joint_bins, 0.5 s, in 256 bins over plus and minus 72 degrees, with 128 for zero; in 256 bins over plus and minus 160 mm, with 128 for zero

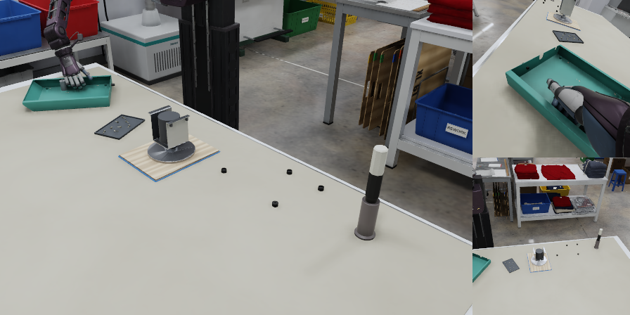R joints 75 46 -113 79 115 -43 -31, 453 -186 20, -40 -7 -91, 52 80 -29, 0, tips 54 80 67, 20 67 88, 4 71 93, -11 66 89, -26 58 76. Torso joints 679. Base. Camera 1494 1294 705, -70 -50 -51, -58 81 1

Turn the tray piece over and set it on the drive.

132 134 125 137 122 130 138 0 125 129 128 128 122 124 128 122 124 128 122 124 128 124 125 128 128 128 128
